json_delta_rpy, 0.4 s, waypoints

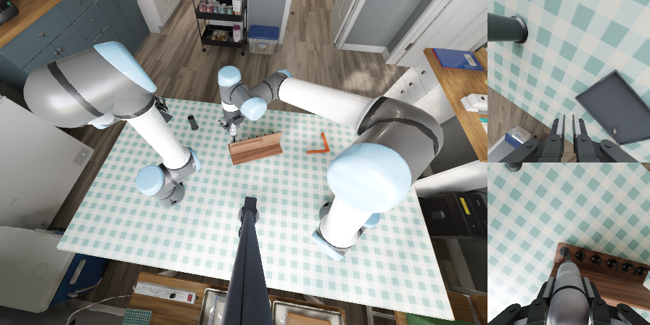R 382 132 194, 2 1 -100, 62 -78 0, 35. L 525 586 99, 36 -19 -91, -41 85 -34, 10. Camera -100 9 842, 42 6 -91, 15 -99 0

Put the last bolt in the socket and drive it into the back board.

{"right": {"position": {"x": 0.0, "y": 0.1, "z": 1.1}, "grip": 0.31}, "left": {"position": {"x": 35.8, "y": 91.5, "z": -45.5}, "rotation": {"roll": 23.5, "pitch": -6.1, "yaw": -8.2}}}
